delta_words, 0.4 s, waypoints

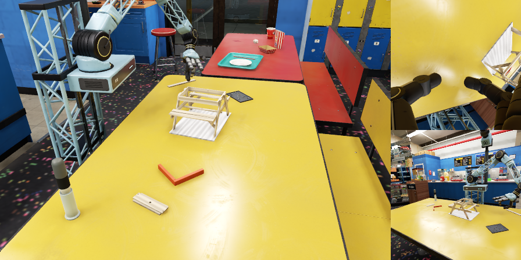R -37 634 1781, 0 78 -62, 32 -59 -74, 42, tips 0 -40 164, 30 125 157, 0 25 160, -30 124 158. Base. Camera 729, 0 49 87, 100 1 0

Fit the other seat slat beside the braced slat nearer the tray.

R left 43 down 29 away 92 tipaway 23 ccw 11 tipleft 3 close 12t500512494i500500500m500499500r500501499 B500500500
